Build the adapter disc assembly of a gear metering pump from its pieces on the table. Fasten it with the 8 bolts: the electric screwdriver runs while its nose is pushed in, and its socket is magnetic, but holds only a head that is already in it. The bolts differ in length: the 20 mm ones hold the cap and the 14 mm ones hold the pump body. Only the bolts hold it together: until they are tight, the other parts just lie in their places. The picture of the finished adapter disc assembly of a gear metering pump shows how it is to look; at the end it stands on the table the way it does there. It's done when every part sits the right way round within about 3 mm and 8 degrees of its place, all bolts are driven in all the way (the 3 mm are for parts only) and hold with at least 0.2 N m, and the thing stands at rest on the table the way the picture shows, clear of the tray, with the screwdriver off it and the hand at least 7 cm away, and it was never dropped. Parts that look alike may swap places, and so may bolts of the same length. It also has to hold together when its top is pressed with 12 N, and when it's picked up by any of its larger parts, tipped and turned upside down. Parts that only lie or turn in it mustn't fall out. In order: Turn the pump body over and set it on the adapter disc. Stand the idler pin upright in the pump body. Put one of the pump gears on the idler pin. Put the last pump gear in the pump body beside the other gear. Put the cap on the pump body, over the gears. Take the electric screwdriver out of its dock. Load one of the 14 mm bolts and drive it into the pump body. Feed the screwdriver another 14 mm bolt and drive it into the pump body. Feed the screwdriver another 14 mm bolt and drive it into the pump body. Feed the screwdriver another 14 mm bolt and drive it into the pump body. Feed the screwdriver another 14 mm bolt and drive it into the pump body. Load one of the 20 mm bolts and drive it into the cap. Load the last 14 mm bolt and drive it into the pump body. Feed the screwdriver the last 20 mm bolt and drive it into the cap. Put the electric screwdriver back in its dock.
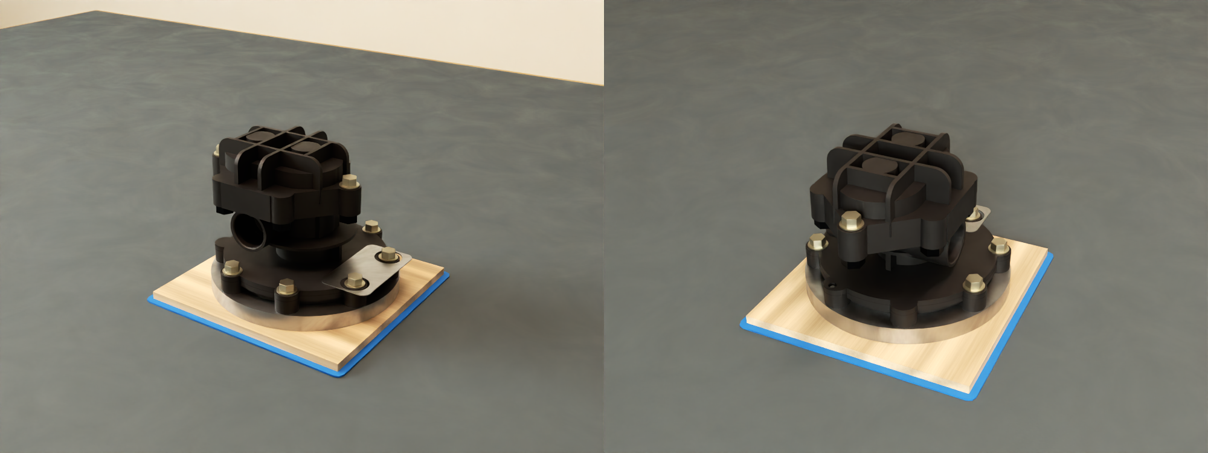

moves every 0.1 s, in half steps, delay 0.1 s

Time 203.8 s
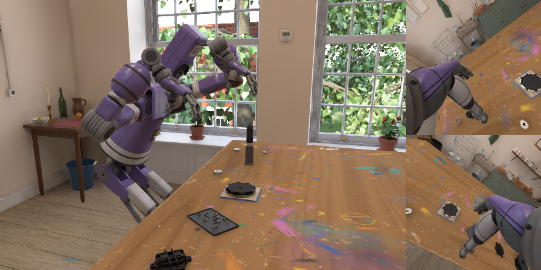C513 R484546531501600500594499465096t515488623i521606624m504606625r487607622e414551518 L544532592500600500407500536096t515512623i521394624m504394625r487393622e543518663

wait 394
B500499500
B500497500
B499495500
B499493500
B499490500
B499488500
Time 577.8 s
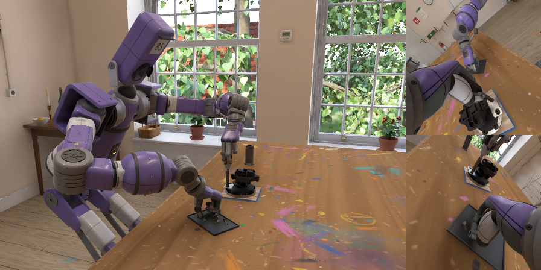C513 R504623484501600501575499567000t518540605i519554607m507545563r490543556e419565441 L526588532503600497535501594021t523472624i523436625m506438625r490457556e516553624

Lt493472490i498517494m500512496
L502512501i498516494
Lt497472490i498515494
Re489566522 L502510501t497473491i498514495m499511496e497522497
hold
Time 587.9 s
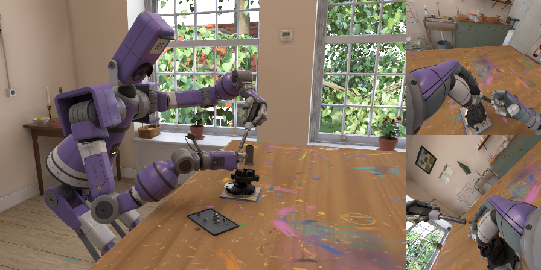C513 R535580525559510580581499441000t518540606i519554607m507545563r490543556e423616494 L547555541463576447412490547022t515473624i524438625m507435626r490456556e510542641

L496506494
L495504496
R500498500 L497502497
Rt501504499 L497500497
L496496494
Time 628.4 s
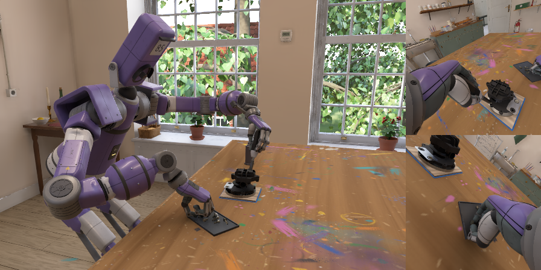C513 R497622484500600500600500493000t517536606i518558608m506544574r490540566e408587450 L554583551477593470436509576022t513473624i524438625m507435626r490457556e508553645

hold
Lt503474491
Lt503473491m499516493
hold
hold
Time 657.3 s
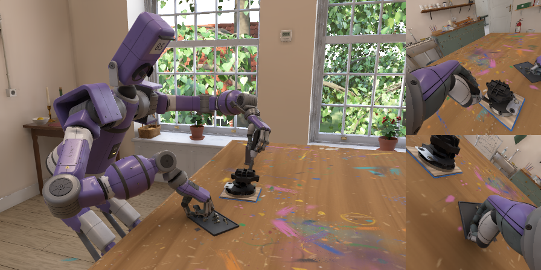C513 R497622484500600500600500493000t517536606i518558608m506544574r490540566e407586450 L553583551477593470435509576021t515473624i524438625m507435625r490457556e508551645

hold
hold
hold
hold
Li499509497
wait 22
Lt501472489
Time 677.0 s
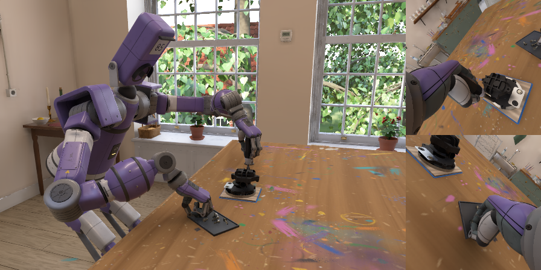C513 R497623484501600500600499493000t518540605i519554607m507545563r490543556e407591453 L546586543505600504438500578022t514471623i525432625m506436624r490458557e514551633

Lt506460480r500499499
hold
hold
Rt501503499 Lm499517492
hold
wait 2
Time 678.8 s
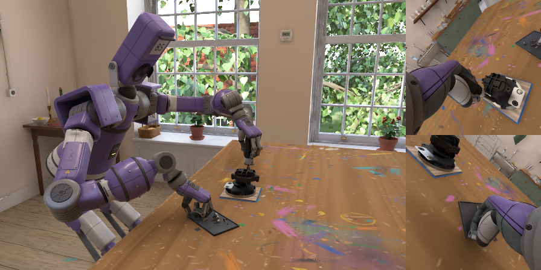C513 R497623484501600500600499493000t518539605i519554607m507545563r490543556e407591453 L546586543505600504438500578022t515471623i525432625m506436624r490457556e514551633

L500486500t503474490m500509496
L500484500
Ri501495497 L500488500t502473490
hold
hold
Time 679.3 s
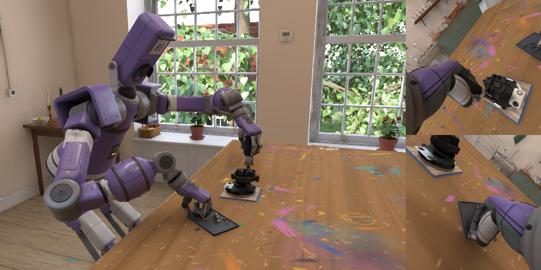C513 R497623484501600500600499493000t518539605i519554607m507545563r490543556e406591453 L546584543505600504438501578022t516471623i524432625m505436624r490457556e514550633

L500500500
Li498517495
hold
hold
L500498500t502471489i497519494m500511496
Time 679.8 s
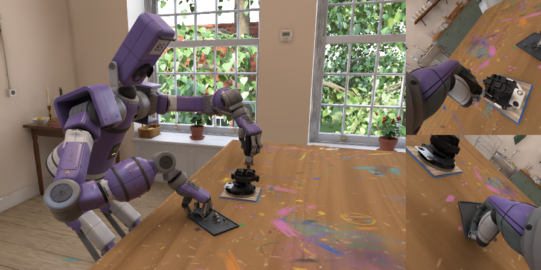C513 R497623484501600500600499493000t518539605i519554607m507545563r490543556e406591453 L547584543505600504438501578022t515471624i525432625m505436624r490457556e514550633

R501490503503500499500 L500484500
R504476506505502497500 L500462500497500501500
R513466513511506491500 L500438500495498503500t503472490
R520466521521510486500t500504499 L501422503494494506500t503473490m501510496
R525470527526512483500 L500412500491494508500i496518495m501510497e504458493
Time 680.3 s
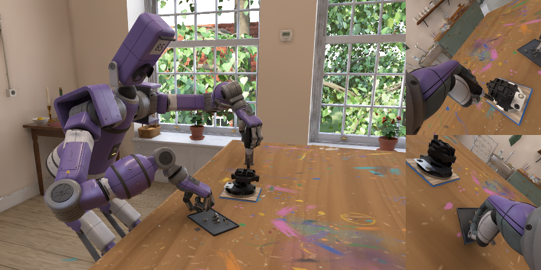C513 R499617486506600507599495490000t518539605i519554607m507545563r490543556e407591453 L547574543504600501437502577022t514471624i525432625m505437624r490457556e514548632

R526472530529512482500e501520517 L500406500491492508500t503474491i496517495m500509497
R527470532529512482500i501494496 L499410502489490509500
R528468530531514483500 L501416503486490510500t502476492i497516495m500508497
R528472530531514483500 L503452505482488515500t502477493i498516495
R528474530531512483500 L504480506479484518500t502478493i498515495m501507497
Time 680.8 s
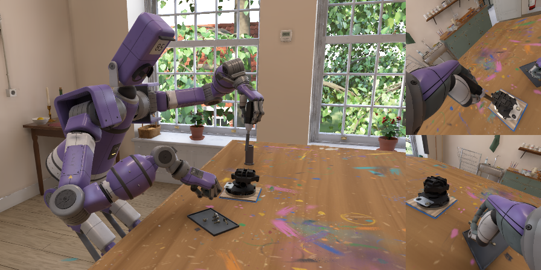C513 R507609495523592532596485475000t518540606i519554607m507545563r490543556e408597458 L546552543495599490430504572022t515471624i524432626m506436625r490457556e515537631

R528474530530512485500 L506498506479482520500t502479493
R526474530532510485500 L506500506479482520500t502480494i498514496m500506498
R526472530532510485500 L504500506478484522500
R524474529532510487500 L505502504477484524500t502478493i498515496
R526476530533510488500 L506502506479484525500m500507497
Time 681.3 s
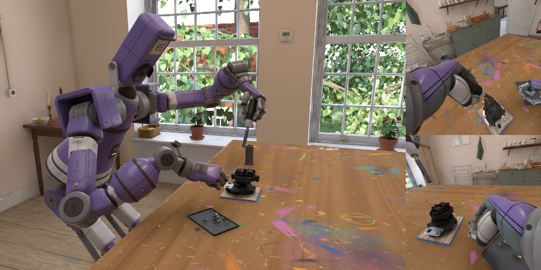C513 R516601505540574554590481460000t518540606i519554607m507545563r490543556e410605467 L547551544478592468419501559023t514472624i524432625m506436625r490457556e513541635

R527476528533510488500 L504500506482484523500t502479493
R528474530534510486500 L503502505482484523500t502480494i497514496
R528474530533508488500 L503502503484486524500m501506498
R530474531535506488500 L501510498488492517500t503481494
R532474531535506488500 L496520492493496508500
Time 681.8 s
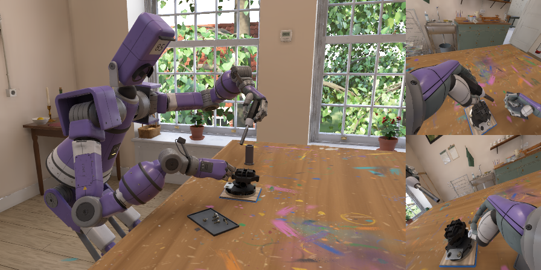C513 R524593513551549570584486448000t518540606i519554607m507545563r490543556e414612479 L548551544465579450413491548022t514471624i524432626m506436625r490457556e511546639

R529476533535506488500 L494518494
R527476532535506490500
R527476532533504490500
R525478532530504491500e515508537
R517476525525502494500e515500513
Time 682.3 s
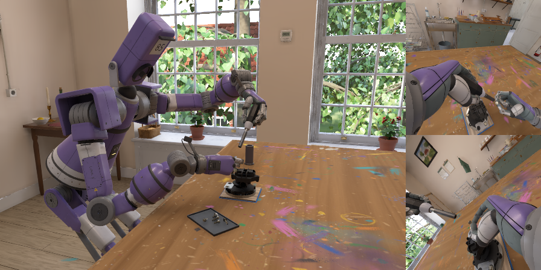C513 R532585522558519579581496441000t518539606i519554607m507545563r490543556e420617494 L547554543464577448412490547023t514472624i524432626m506436625r490457556e511548640

R511474516514502496500e514496496
R506482508505500497500
R501492503503500499500
R498498499 Lt503482495
hold
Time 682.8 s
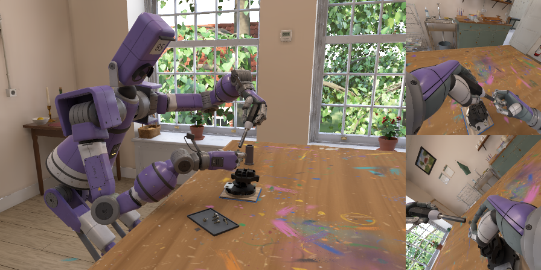C513 R534580525559510580580500440000t518540606i519554607m507545563r490543556e423617495 L547554543464577448412490547023t514472624i524432626m506436625r490457556e511548640

hold
hold
Lm500505498
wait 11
Rt499504498
hold
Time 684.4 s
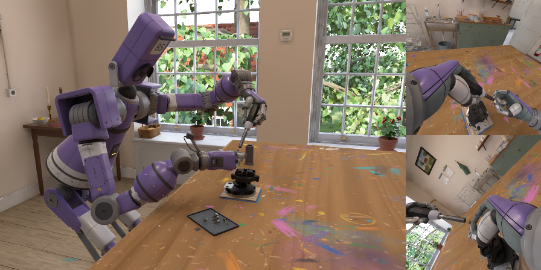C513 R534580525559510580580500440000t518540606i519554607m507545563r490543556e423617495 L547554543464577448412490547023t515472624i524432626m506436625r490457556e511548640

hold
hold
hold
hold
hold
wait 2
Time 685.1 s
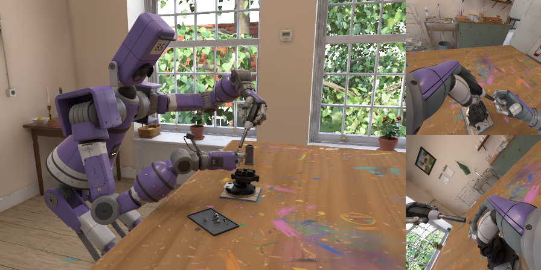C513 R534580525559510580580500440000t518540606i519554607m507545563r490543556e423617495 L547554543464577448412490547023t515472624i524432626m506436625r490457556e511548640

hold
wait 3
L497502497502500501500
L494508494504502499500
L494510492
L496508494
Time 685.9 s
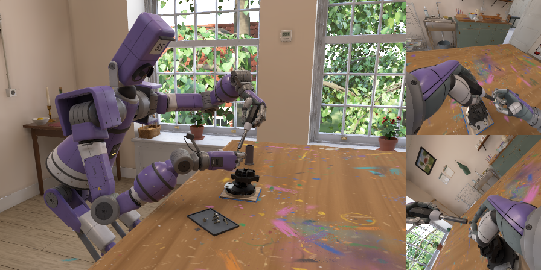C513 R534580525559510580580500440000t517540606i519554607m507545563r490543556e423617495 L546555542463578450413490548023t515472624i524432626m506436625r490457556e511548639

L497504497
L499502497
L497500497
L496498494
Rt501504498 L494496492503500499500
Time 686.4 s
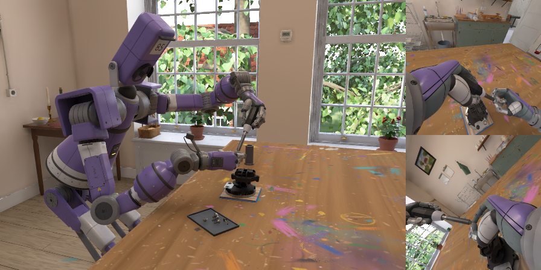C513 R534580525559510580580500440000t517540606i519554607m507545563r490543556e423617495 L545556541464579450413490548023t515472624i524432626m506436625r490457556e511548639

L493494489508500496500
L489488484516500490500
Ri501495497 L484482478522502484500
L482478477522506478500t502481494
L483482480518512477500
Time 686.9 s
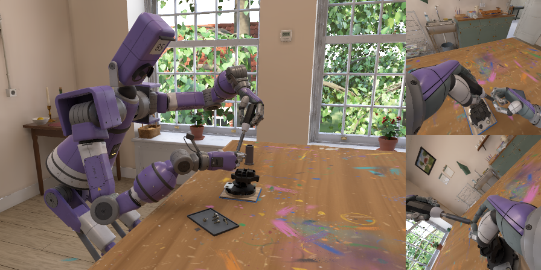C513 R534580525559510580580500440000t517539606i519554607m507545563r490543556e422617495 L543553538471587461412492547023t515472624i524432626m506436625r490457556e514544634

L490488486509522478500e504484489
L494494492499530483500t502480494i497515495m500506498
L499498496492534485500
L501498496490534484500
L501498498492534485500t502479493
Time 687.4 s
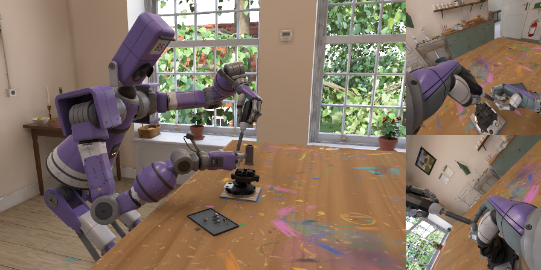C513 R534580525559509580580500440000t517539606i519554607m507545563r490543556e422617495 L541551535479593469426506567022t515472624i524432625m506436625r490457556e515542631

L499496497492534487500t502478493i498516495
L499496497492534487500m500507497
Rt501505498 L499496497492536487500
L499496497492536487500
L501498496490534486500m500506498
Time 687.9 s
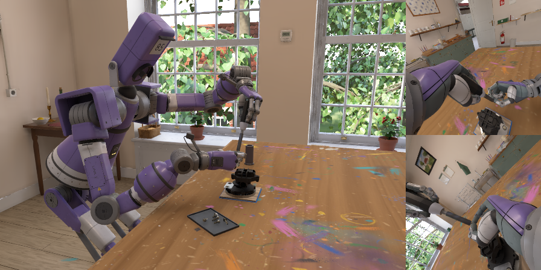C513 R534580525559510580580500440000t518539606i519554607m507545563r490543556e423617495 L541551534481593469453519586022t515472624i524433625m506437625r490457556e515546631

R500500500 L499498496492534487500
L499496497492536485500
L499496497492536485500t502479493e506504483
L499496497492534487500i498515495
L499496497494534487500
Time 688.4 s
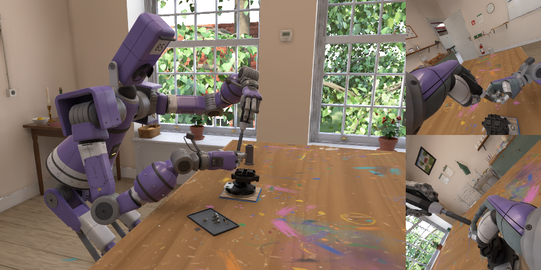C513 R534580525559510580580500440000t518539606i519554607m507545563r490543556e423617495 L541551533483593468487530594022t515472624i524433625m506437625r490457556e516550627

L499498497494536487500
L499498496494536487500
L499498496494532487500
L497496495500510494500
L496496494510484501500t501479494
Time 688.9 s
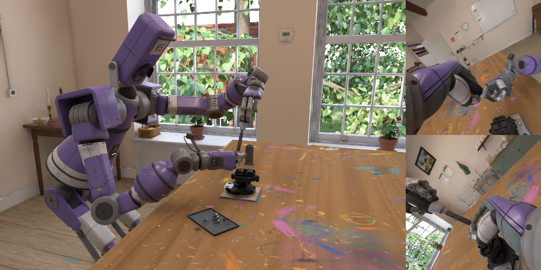C513 R534580525559510580580500440000t518539606i519554607m507545563r490543556e423617495 L541550532484593468519535592022t515472624i524433625m506437625r490457556e517551620

L495496496513470504500
L496496494513466504500
L496496494513464504500t503480494e496476520
L495496496511466504500m501505498
L496496499506478502500t504481494i497514496
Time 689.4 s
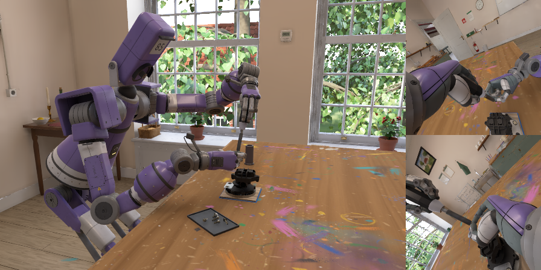C513 R534580525559510580580500440000t518539606i519554607m507545563r490543556e423617495 L540550531489596476491523597022t513472624i524433625m506437625r490457556e517547623

L500498500502492501500i497513496m500504498
L500494500
L500492500
Rt500506497 Lt502480494i498514496m500505498
Lt502479494i498515496m500506498
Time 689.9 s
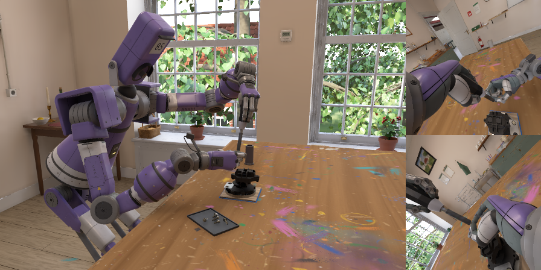C513 R534580525559510580580500440000t518539606i519554607m507545563r490543556e422617495 L540549531490597477485521597022t515472624i523433625m506436625r490457556e517545624

Lt502479493i498515495
hold
Lt501481494m501505498
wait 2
Li498514496
Ri501495497
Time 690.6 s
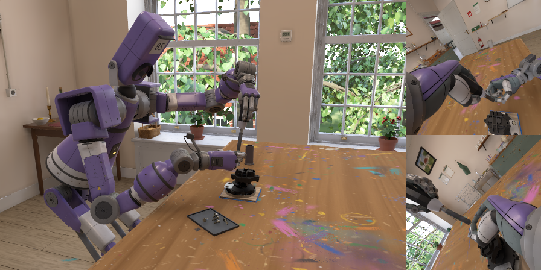C513 R534580525559510580580500440000t518539606i519554607m507545563r490543556e422617495 L540549531490597477485521596022t515472624i524433625m507436625r490457556e517545624

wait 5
Lt502482495
hold
hold
hold
hold
Lm500504498
hold
Li498513496
Lm500505498
Lt502481494i498514496
Rt500506496
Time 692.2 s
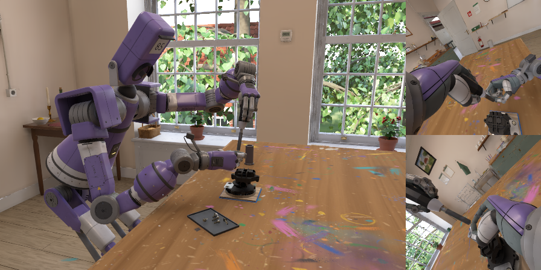C513 R534580525559510580580500440000t518539606i519554607m507545563r490543556e422617495 L540549531490597477485521596023t515472625i524433625m507436625r490457556e517545624

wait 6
Ri501495498
Rt499506496
hold
hold
Ri501495497
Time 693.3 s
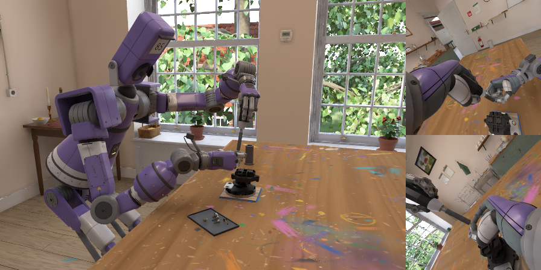C513 R534580525559510580580500440000t518539606i519554608m507545563r490543556e422617495 L540549531490597477485522596022t515472624i525433625m507436625r490457556e517545624

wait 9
Rt501506497
hold
hold
hold
hold
hold
hold
Lt503482495
hold
hold
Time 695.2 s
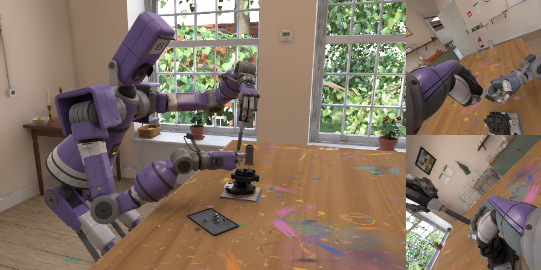C513 R534580525559510580580500440000t518539606i519554608m507545563r490543556e422617495 L540549531490597477485522596022t515472624i525433625m507436625r490457556e517545624

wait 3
Lm500504499
Lt502482495
hold
hold
Li497513496
Lt501483495
hold
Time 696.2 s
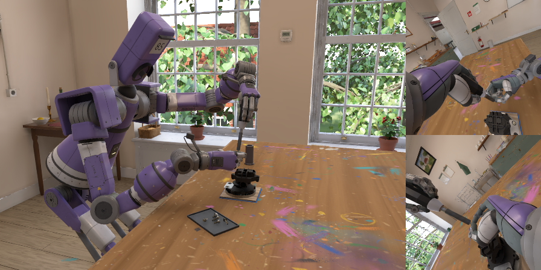C513 R534580525559510580580500440000t518539606i519554608m507545563r490543556e422617495 L540549531490597477485522596023t515472625i524433625m507436626r490457556e517545624

Rt501505497
Rt500502499i500498499
Rt500499500i500501500
hold
Rt500498500i500502500
Rt500497500i500503500
Rt500498500
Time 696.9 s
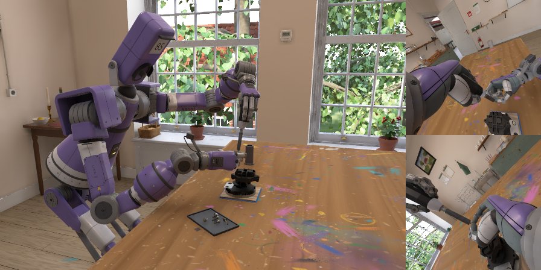C513 R534580525559510580580500440000t518538606i519555608m507545563r490543556e422617495 L540549531490597477485522596023t515472624i524433625m507436626r490457556e517545624

Rm500500502r500499502
R500502500i499501500m500499506r500499505
R496512492r500497506 L499484502
R489524484497500501500m500500506r500498506 L501464503
R483528474491500508500m500500505r500499505 L500436500503500499500
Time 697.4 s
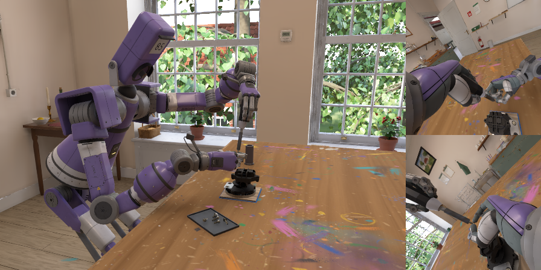C513 R534581525559510580580500440000t518536606i518558608m507544568r490541560e421617494 L540548531490597477485522596023t515472625i524433625m507436626r490457556e517544624

R484524472481500513500m500500505r500500504 L496418499505500497500
R485518470474500517500 L493402496506500496500
R485514470470498520500 L492398493506500496500e497426463
R486514472467496517500e510478444 L492398491
R487514475465494512500 L492402493503500497500m500504498e487426458
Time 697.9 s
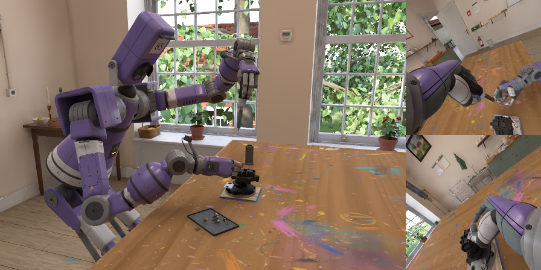C513 R529588517557531576581499441000t518536606i518558608m507544574r490540566e418612485 L539526531492598480485518597023t515472624i524433625m507436626r490457556e517530615

R489516477464490507500 L493400496506498496500
R489506477466488501500 L492392498504498493500t501482495
R489510477466486500500 L491400495506500494500i498514496
R490510480466484500500 L488410492508500494500t501480494m500505498
R490510480467482498500 L479438480514500488500
